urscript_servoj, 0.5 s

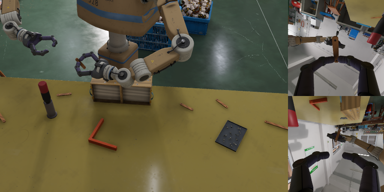R joints 78 43 -99 90 3 42 -13, 440 -53 1039, 0 100 -9, -100 0 8, 30, tips 0 -24 130, 0 23 131. L joints 60 47 -76 88 -13 48 -9, 437 88 1024, 3 -100 1, 93 2 -38, 6, tips 0 12 130, 0 -11 130. Torso joints 492. Base. Camera 1164 809 1781, -63 -34 -70, -49 87 1
servoj([1.3604, 0.7582, -1.7354, 1.5677, 0.0509, 0.7409, -0.2308]) # right
rq_move(195) # right
set_thumb([0.000, -0.024, 0.130]) # right
set_index([0.000, 0.023, 0.131]) # right
servoj([1.0421, 0.8136, -1.3245, 1.5276, -0.2222, 0.8399, -0.1591]) # left
rq_move(243) # left
set_thumb([0.000, 0.012, 0.130]) # left
set_index([0.000, -0.011, 0.130]) # left
set_torso([0.492])
set_base([0.000, 0.000, 0.0000])

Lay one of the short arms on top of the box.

servoj([1.2743, 0.6681, -1.7007, 1.4656, 0.1431, 0.7756, -0.3029]) # right
rq_move(194) # right
servoj([0.9593, 0.5928, -1.2877, 1.4092, -0.0255, 0.8722, -0.3823]) # left
rq_move(255) # left
set_thumb([0.000, 0.007, 0.127]) # left
set_index([0.000, -0.003, 0.125]) # left
set_base([0.000, 0.000, -0.0004])
